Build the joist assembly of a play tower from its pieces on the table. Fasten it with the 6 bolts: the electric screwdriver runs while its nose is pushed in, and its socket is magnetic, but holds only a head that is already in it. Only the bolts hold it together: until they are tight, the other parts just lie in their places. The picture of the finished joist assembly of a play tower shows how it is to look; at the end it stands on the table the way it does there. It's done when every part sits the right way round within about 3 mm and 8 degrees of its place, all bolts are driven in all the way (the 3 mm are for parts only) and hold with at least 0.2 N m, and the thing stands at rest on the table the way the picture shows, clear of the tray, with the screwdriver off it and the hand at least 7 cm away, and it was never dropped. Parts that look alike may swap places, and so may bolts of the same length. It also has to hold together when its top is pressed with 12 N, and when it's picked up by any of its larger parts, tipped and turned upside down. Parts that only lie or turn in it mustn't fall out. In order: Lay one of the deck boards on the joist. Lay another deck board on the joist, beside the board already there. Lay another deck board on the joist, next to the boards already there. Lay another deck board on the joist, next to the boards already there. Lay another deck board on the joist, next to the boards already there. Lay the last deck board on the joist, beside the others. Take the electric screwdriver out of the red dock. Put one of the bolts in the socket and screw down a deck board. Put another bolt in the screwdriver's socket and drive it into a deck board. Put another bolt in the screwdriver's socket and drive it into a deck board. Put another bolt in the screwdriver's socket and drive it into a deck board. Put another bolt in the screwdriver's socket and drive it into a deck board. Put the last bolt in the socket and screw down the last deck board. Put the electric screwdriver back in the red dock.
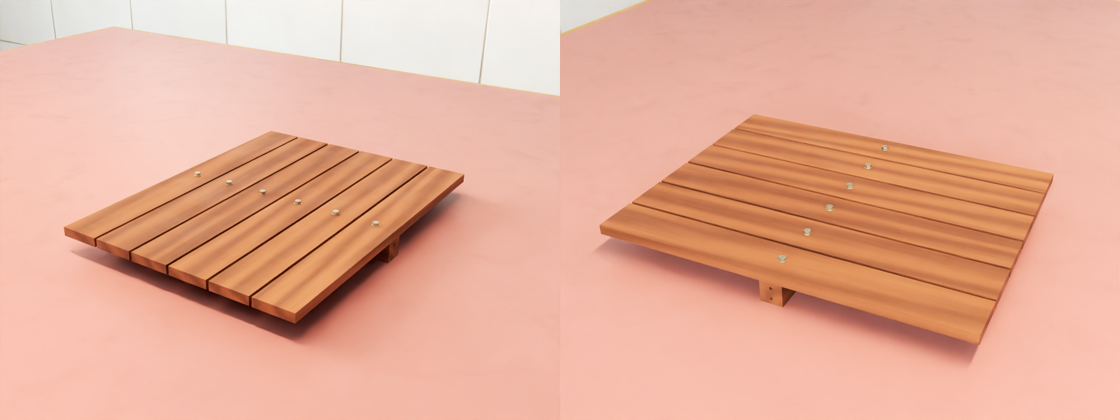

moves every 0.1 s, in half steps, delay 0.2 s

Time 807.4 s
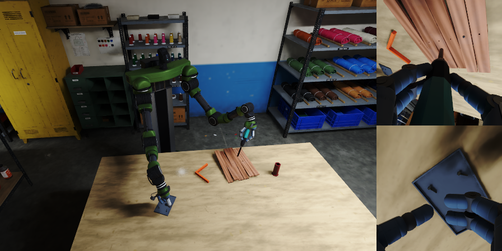C535 R461795460500600500434500575012t500485629i512514630m488514631e430753557 L604758574462581456592530476019t500518645i512482646m488483646e558760648

R482498500 L453526554455496504500
R484496499 L453532554455496504500
R482496500 L452536552455496504500
R480496501 L453542549458498505500
R482498500 L453550549458498505500
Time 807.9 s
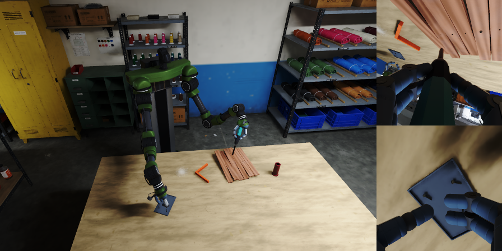C535 R457795460500600500434500575012t500485629i512514630m488514631e428753557 L594762584462562431593524470018t500518645i512483646m488483646e545779666

R485498501 L455552546460496504500
R489498501 L464548540466496503500
R492498502 L474538528477498502500
L485522516
hold
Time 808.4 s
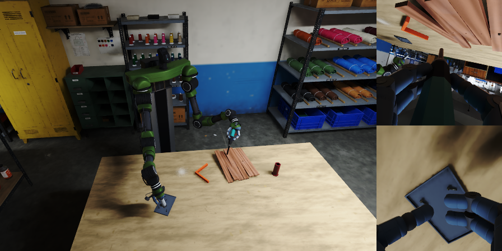C535 R454794459500600500434500575012t500485629i512514630m488514631e427754557 L585772593463537415593517467018t500518645i512483646m488483646e524791684

hold
hold
hold
hold
hold
hold
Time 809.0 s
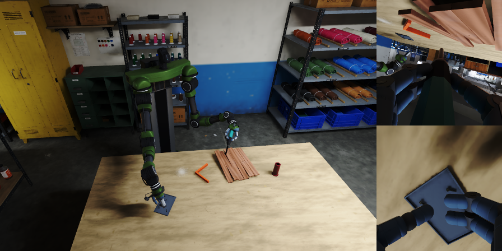C535 R453795459500600500434500575012t500485629i512514630m488514631e426754557 L583775595463533413593515466018t500518645i512483646m488483646e519792687

B504507500
B511518500
B517527500
B516526500
L506500504498500501500 B510516500
hold
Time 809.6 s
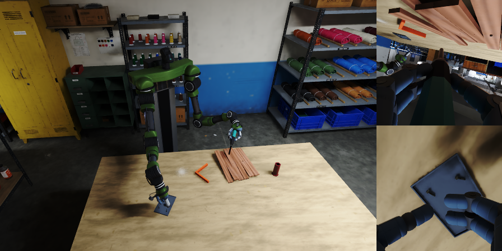C535 R463795460500600500434500575012t500485629i512514630m488514631e434753557 L592775595463533413593515466018t500518645i512483646m488483646e527792687

hold
hold
hold
R508498503
hold
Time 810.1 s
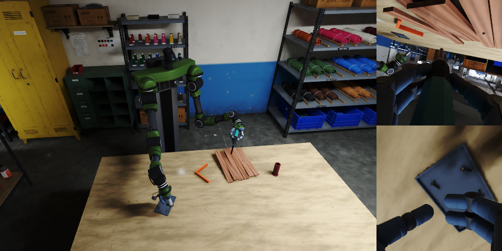C535 R464795460501600500434501575012t500485629i512514630m488514631e438754557 L594774596463532413593515466018t500518645i512483646m488483646e531792688

hold
hold
hold
hold
hold
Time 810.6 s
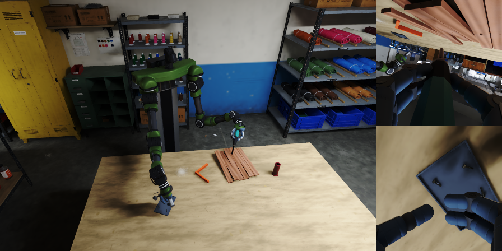C535 R465795460500600500434500575012t500485629i512514630m488514631e438754557 L595775596463532413593515466018t500518645i512483646m488483646e531792688

hold
hold
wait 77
R499500503500502500500
R499512503500508500500
R499528503500516500500m500499500
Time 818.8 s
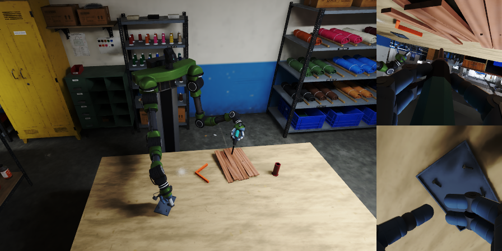C535 R465795460500600500434500575012t500485629i512514630m488514631e438754557 L595775596463532413593515466018t500518645i512483646m488483646e531792688

R498546501500526500500t500502499i500498499m500498499
R498558501500530500500t500503498m500497499
R498560501500526500500i500497499
R499550503498518501500t500502499
R499536503t500499502i500500501m500501501
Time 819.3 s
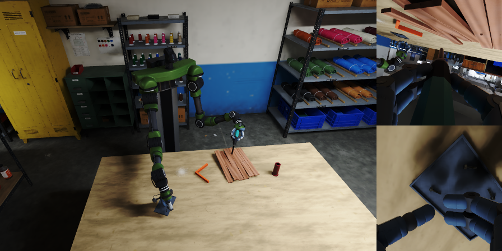C535 R465803460500600500446500584008t500487628i512513630m488512630e439756559 L595775596463532413593515466018t500518645i512483646m488483646e531792688

R499522503
R499510503
hold
hold
Rt500504501i500495500m500495500
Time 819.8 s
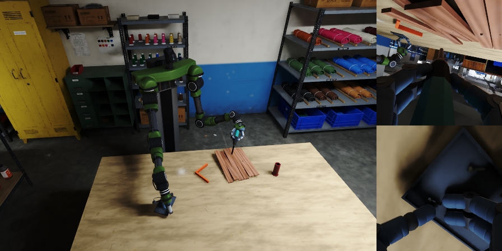C535 R465809460500600499451500587008t500487629i512512631m488512631e439757560 L595775596463532413593515466018t500518645i512483646m488483646e531792688

hold
Rt500504501i500495500m500495500
Rt500504501i500495500m500495500
Rt500500501i500499499m500499499
R498502505502500499500t500502499i500498499m500497499
Rt500502499i500497499m500497499
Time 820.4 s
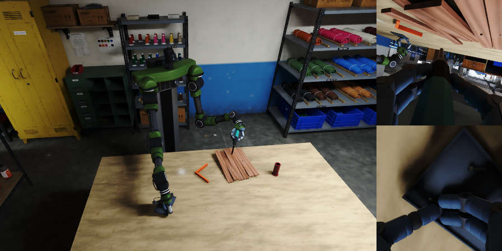C535 R465809460500600499451501587000t500492629i512507631m488507631e439757560 L595775596463532413593515466018t500518645i512483646m488483646e531792688

Rm500497499
hold
R499496503
R499502503
Rt500502499
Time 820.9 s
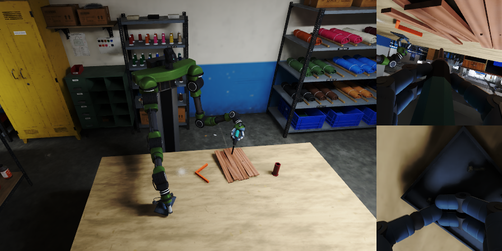C535 R465809460500600500451500587000t500494628i512504630m488504630e439757560 L595775596463532413593515466018t500518645i512483646m488483646e531792688

hold
Rt500502500
hold
hold
hold
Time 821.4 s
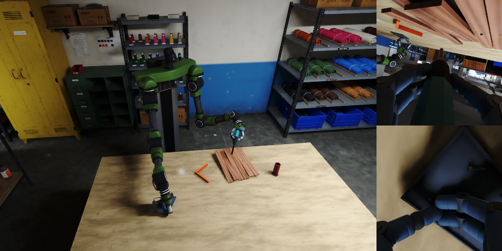C535 R465809460500600500451500587000t500495628i512504630m488504630e439757560 L595775596463532413593515466018t500518645i512483646m488483646e531792688

Ri500498499
R499498503t500503498i500497498m500497498
R499494503t500506496i500495497m500495497
R499484503
R499470503t500503498i500497498m500496498
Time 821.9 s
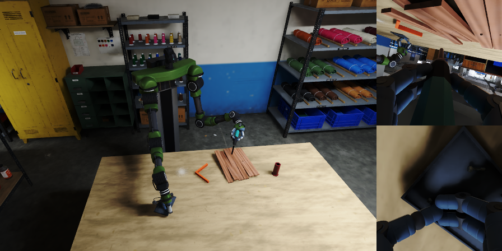C535 R465809460500600500451500587000t500496627i512504630m488504630e439757560 L595775596463532413593515466018t500518645i512483646m488483646e531792688

R498454501t500503498
R498438501t500504498i500496498
R498434501m500496498
R497440504t500505497m500495498
R497458504
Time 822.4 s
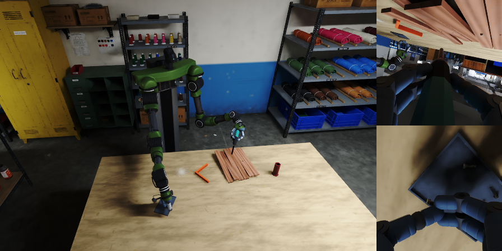C535 R465801460500600500451500587000t500497627i512503629m488503629e439757560 L595775596463532413593515466018t500518645i512483646m488483646e531792688

Rt500504498m500496498
hold
R499496503
Rt500503498i500497498
Rm500497498
hold
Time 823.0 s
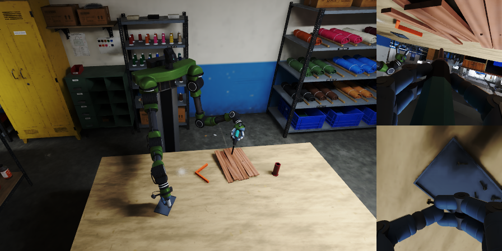C535 R465795460500600500451500587000t500497627i512503630m488503630e439755559 L595775596463532413593515466018t500518645i512483646m488483646e531792688

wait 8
R502496504498498501500t500505498i500496498m500495498
R512492512494492501500t500508495i500493496m500493496 L498494501
R527486525489482501500t500509494 L498488501499500498500
R550478545480470501500t500505496i500495497m500495497 L497482499498500496500
R566472559473458500500t500504497i500496498m500496498 L497478499500502496500
R578468571470450501500t500505497 L495474498499502494500
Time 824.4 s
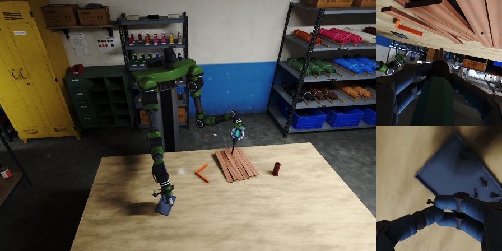C535 R468794462500600496446503584000t500497628i512503630m488502630e440758561 L595774595463532413593515466018t500518645i512483646m488483646e531792688

R584468578468446502500 L494470496499502494500
R584468578470444503500 L492464497499502494500
R583468576470444503500t500504498 L491460495498502492500
R583470576472444502500i500497498m500497498 L491454495498502492500
R584472578472446502500 L490452494497504490500
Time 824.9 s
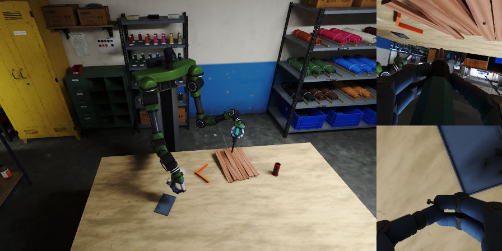C535 R487786478505596472416519551000t500497628i512503630m488503630e444773577 L594767594463534413593510465018t500518645i512483646m488483646e534791686

R581472577473446504500t500503498 L492450493498504492500
R582470574473446504500 L490452494498504492500
R583468576472446502500 L489450492498502492500
R584466578474446501500t500504498 L489450490498502492500
R581466577474446501500 L486450489498502492500
